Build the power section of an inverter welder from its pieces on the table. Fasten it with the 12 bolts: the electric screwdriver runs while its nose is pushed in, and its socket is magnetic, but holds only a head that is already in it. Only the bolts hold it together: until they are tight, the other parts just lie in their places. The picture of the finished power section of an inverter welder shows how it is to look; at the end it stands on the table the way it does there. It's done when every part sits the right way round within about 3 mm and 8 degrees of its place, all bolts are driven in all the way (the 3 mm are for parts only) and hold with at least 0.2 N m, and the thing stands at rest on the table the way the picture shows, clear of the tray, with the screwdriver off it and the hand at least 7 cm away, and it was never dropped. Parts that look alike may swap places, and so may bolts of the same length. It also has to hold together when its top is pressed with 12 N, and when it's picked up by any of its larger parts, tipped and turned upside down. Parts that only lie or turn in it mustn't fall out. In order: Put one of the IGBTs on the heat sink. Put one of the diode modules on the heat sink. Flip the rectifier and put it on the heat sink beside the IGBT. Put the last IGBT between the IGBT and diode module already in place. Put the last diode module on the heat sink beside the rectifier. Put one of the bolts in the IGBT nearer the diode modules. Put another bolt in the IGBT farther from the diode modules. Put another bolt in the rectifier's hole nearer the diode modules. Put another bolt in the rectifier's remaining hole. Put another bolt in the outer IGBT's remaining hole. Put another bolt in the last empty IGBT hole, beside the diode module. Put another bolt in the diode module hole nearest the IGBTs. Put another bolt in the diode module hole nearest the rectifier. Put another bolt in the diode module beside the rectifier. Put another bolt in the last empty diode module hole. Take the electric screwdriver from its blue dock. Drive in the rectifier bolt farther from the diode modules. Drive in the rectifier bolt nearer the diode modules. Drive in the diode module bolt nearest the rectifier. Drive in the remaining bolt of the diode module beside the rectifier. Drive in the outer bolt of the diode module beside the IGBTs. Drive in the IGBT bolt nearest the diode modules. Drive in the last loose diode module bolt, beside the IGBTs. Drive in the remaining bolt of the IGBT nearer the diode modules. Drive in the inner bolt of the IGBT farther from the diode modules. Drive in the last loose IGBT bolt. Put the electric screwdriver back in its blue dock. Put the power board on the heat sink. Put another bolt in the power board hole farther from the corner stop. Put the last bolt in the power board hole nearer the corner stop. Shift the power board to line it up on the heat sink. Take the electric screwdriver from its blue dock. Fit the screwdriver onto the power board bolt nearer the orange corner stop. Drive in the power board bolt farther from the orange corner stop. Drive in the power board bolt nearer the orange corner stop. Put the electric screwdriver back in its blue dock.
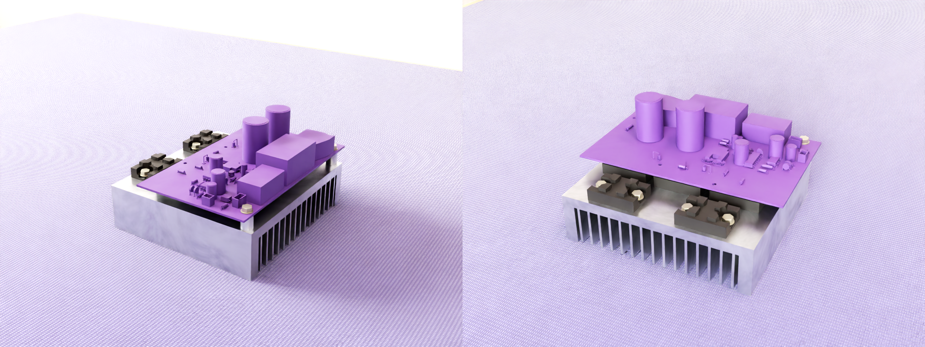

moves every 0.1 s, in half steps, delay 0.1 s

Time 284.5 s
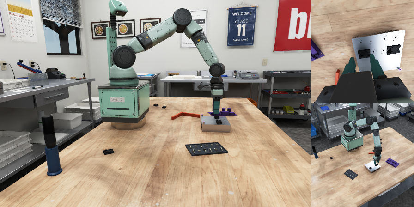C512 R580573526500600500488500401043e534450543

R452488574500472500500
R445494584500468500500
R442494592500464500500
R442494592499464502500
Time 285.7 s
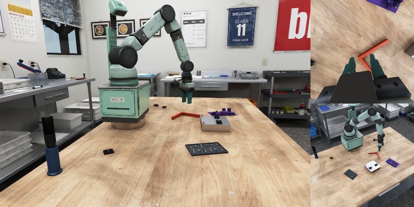C512 R548570577501600500554499416043e513438569

R443502594502464501500
R440502595502462501500
R440504595500464500500
R438506596500464500500
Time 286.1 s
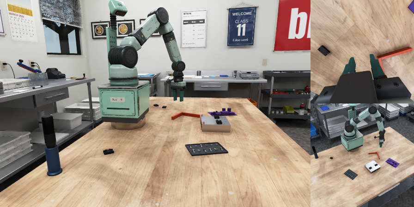C512 R535571599500600500576500434043e504439579

R442506592500466500500
R442508592499466502500
R444512588500466500500
R449518579500468500500e460526541
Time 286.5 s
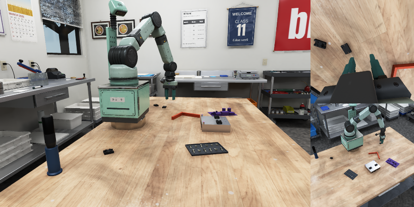C512 R523572618500600499589500455043e494442589

R458522566500474500500
R468522548500482500500
R480520527502488501500
R490516513
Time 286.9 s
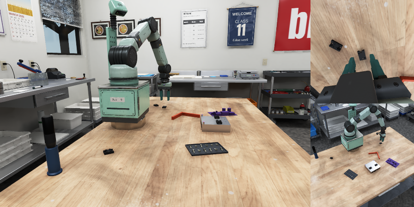C512 R514577630500600499595499470043e487448597

R497510505
hold
hold
hold
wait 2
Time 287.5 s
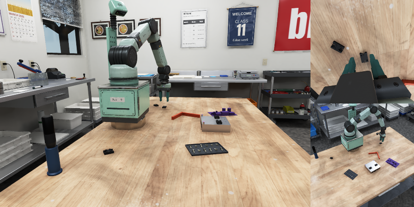C512 R514578631500600500596500472043e487450598

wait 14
Re506500497
Re520498489
Re531498483
Re536498482
Re534500481
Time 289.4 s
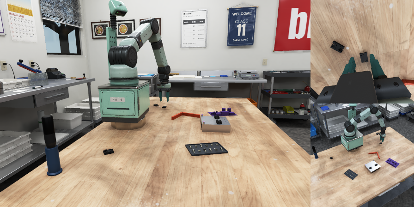C512 R514578631500600500596500472043e491449596

Re534500481
R500500500498496499513e530502485
R498502496495488501500
R496502495486476504500
